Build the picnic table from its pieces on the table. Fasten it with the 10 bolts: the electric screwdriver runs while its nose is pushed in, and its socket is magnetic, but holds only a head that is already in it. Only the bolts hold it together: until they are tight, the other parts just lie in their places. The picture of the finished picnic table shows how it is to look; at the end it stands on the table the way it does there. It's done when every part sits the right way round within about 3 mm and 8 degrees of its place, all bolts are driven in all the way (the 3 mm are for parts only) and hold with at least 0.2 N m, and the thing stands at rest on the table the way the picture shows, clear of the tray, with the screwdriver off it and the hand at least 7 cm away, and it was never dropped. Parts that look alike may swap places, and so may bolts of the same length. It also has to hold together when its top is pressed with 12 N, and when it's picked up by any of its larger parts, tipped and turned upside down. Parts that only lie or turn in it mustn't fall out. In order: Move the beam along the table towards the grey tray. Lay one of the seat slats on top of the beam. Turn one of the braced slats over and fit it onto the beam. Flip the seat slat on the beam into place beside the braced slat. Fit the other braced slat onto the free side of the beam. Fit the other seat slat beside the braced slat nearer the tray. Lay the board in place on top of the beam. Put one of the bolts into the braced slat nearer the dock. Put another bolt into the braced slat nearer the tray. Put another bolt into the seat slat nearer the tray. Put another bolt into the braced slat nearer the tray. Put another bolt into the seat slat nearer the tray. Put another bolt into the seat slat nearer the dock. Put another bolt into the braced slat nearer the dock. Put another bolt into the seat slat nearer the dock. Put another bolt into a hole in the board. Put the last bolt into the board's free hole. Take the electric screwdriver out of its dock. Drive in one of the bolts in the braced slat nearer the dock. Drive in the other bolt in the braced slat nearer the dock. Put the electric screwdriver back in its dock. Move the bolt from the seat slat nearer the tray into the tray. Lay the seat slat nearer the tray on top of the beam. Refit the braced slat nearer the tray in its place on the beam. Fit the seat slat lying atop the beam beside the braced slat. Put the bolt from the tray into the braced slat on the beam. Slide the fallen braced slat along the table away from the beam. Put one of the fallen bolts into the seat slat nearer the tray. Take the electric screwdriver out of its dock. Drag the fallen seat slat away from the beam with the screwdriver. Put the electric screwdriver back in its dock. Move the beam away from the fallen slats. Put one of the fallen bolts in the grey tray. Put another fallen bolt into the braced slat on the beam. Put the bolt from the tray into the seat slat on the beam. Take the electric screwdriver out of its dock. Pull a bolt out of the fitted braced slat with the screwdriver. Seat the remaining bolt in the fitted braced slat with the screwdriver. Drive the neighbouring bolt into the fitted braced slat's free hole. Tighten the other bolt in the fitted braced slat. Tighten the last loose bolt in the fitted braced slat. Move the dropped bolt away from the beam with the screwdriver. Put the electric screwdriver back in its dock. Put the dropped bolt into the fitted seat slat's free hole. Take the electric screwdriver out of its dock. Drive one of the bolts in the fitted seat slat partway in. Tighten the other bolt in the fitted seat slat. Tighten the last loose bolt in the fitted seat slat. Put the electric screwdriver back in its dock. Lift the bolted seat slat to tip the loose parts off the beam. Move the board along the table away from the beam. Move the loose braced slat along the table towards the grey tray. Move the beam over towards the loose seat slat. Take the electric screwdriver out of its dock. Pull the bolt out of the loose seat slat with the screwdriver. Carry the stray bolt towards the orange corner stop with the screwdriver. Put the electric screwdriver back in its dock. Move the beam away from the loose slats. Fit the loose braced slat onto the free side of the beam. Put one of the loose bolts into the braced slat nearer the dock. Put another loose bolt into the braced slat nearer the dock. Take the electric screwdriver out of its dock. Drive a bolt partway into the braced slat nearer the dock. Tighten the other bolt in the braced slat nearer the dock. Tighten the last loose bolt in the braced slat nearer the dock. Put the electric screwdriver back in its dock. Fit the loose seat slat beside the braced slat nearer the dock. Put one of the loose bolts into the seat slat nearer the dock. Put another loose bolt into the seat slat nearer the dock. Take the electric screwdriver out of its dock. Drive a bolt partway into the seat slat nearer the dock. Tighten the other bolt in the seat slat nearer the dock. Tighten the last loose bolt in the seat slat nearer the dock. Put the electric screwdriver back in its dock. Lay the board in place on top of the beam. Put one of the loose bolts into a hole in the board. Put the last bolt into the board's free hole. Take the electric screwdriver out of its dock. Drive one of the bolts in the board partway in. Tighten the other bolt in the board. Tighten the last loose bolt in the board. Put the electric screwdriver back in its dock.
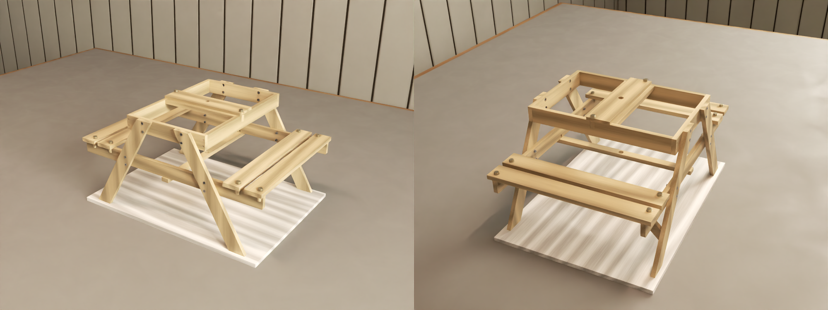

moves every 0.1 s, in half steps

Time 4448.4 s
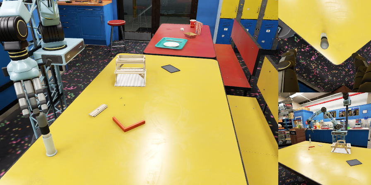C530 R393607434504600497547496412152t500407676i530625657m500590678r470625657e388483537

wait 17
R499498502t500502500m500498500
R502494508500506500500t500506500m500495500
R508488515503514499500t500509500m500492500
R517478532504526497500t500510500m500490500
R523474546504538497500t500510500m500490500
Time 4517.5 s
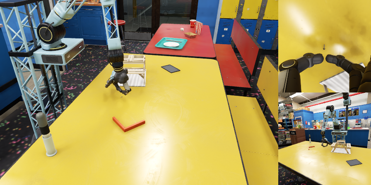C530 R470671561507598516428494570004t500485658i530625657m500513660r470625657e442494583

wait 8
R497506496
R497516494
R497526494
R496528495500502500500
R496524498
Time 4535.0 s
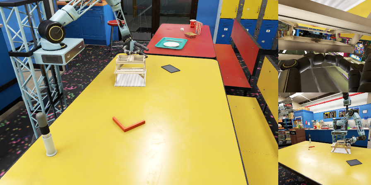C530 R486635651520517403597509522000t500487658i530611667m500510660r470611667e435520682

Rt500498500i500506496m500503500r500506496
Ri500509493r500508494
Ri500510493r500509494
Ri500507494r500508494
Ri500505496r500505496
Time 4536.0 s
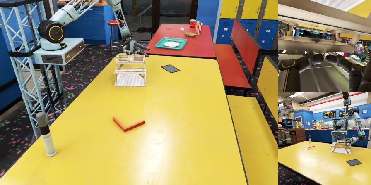C530 R486635651520517403597509522004t500485658i530624657m500513660r470622660e435520682

hold
hold
hold
hold
hold
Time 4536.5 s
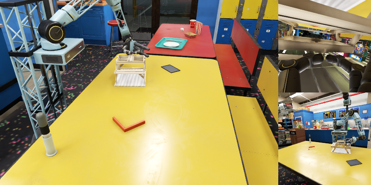C530 R486635651520517403597509522004t500485658i530624657m500513660r470622659e435520682

hold
hold
hold
hold
hold
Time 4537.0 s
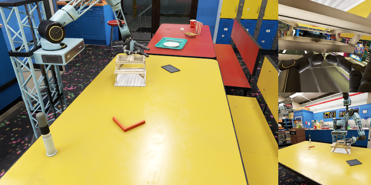C530 R486635651520517403597509522004t500485658i530624657m500513660r470622659e435520682

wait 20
R500498500
R500492500
R499486502
R497484505
R498484508
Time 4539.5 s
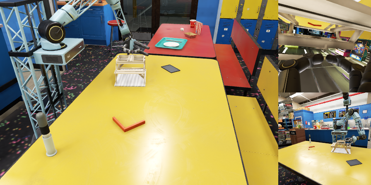C530 R485632652520517403597509522004t500485658i530624657m500513660r470622659e434518681

R499482511
R499478511
R498480508
R499486506
R500492504
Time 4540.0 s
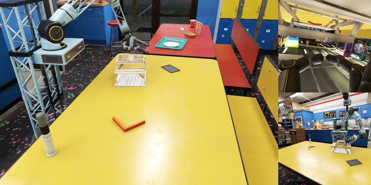C530 R485628654520517404597509522004t500485658i530624657m500513660r470622659e432515681

hold
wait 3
Rt500497503i500499501m500502502
Rt500483514i500492506m500515511
Rt500456522i500480514m500544521
Rt500433517i500472518m500560517
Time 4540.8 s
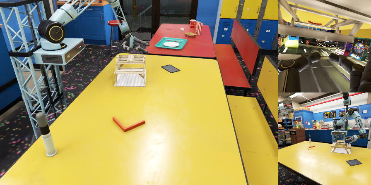C530 R485627654520517403597509522021t500477666i530620661m500521668r470622659e432515681

Rt500438505i500475514m500556506
Rt500460497
Rt500481494m500520496
Rt500492497i500497501m500510498
hold
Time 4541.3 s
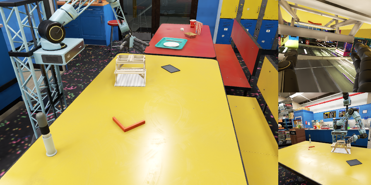C530 R485627654520517403597509522152t500409676i530591678m500589678r470622659e432515681

hold
Rt500499500
hold
hold
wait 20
R500496500t500503500i500496500m500497500r500502498
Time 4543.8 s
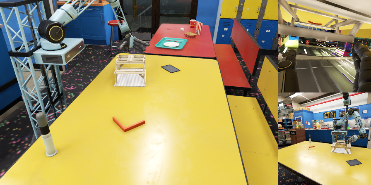C530 R485627654520517403597509522152t500407676i530591678m500591678r470622659e432515681

R500486500t500507500i500493500m500493500
R497472494502502501500t500510500i500491500m500491500
R493460483504506502500t500510500i500490500m500490500r500503497
R488456464506510506500t500510500i500490500m500490500
R479462441510516510500t500508500i500489500m500489500
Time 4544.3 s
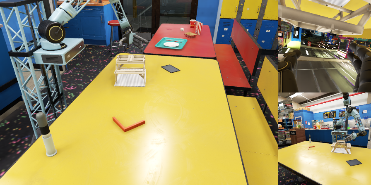C530 R483619649514521403598511517131t500421677i530575678m500575679r470621660e430507676

R473470424513522514500t500507499i500489499m500489499
R467478414515528515500t500506499i500489500m500489500e508452425
R465484409515530515500t500506499i500489500m500489500
R467486405517530516500t500507499i500489500m500489500
R467486405517528516500t500508500i500489500m500489500
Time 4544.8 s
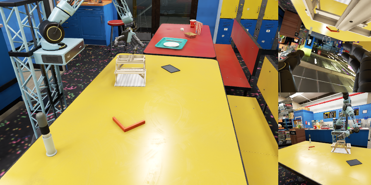C530 R473614625487534407597524495104t500431676i530558678m500558678r470621661e430494656

R467484405518528514500t500509500i500489500m500489500
R467486405519528510500t500510500i500489500m500489500
R465490404522526510500t500510500i500488500m500488500
R465492404523524508500t500510500i500495500m500495500
R465490404522524505500t500510500i500495500m500495500
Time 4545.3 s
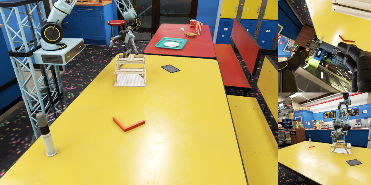C530 R464612602465547419592535480079t500442676i530544678m500545678r470621661e428483636

R463488403522524505500t500510500m500497500e479466416
R464490401522524505500t500510500
R462492401520524504500t500502500i500497500m500497500
R461492404521522500500t500510499i500491499m500491499r500501499
R459490403522520498500t500518497i500485497m500485497r500497502
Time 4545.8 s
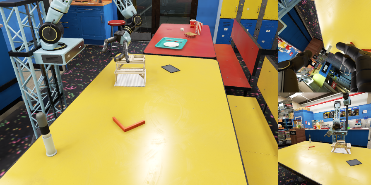C530 R453609574446561442584544468059t500455676i530537678m500537678r470620661e422475615

R456490404522520496500t500519496i500486497m500486497r500494505
R461492404521520495500t500498501i500507501m500507501r500505496
R463492408519518494500r500507494
R464492406520518492500r500505495
R462492405520518492500r500505496
